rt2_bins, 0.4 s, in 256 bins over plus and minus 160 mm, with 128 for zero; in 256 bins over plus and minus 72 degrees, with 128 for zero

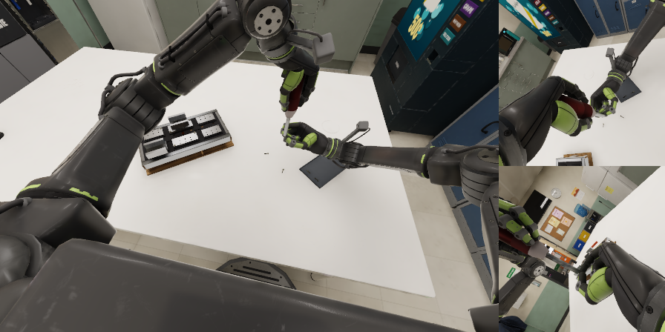R 476 -2 156, -57 80 18, 81 58 2, 0, tips 17 41 105, 19 54 107, 7 45 63, -10 43 56, -22 42 51. L 481 -10 274, -1 3 -100, -76 65 3, 26, tips 15 -22 124, 23 -63 125, 6 -64 126, -10 -43 56, -22 -42 51. Base. Head 12 56. Camera 94 14 558, 55 12 -83, 21 -98 0

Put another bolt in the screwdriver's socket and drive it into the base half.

0 128 129 125 128 128 128 255 128 128 128 128 128 128 128 128 128 128 128 128 128 128 128 128 128 128 128 128 128 223 128 128 128 128 128 128 128 128 128 128 128 128 128 128 128 128 128 128 128 128
